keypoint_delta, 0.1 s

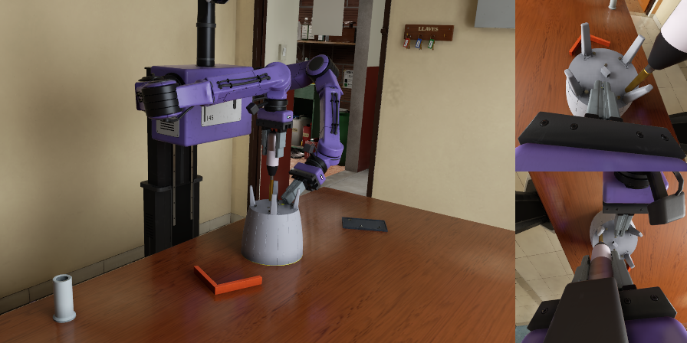R 57 328 1464, 0 100 0, 80 0 -60, 35. L 105 459 1439, -61 57 -55, -67 0 74, 2. Base. Camera 619, 1 26 97, 100 -4 0

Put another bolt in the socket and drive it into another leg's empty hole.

R500502500509501494492501507 L500500500497500503503500496
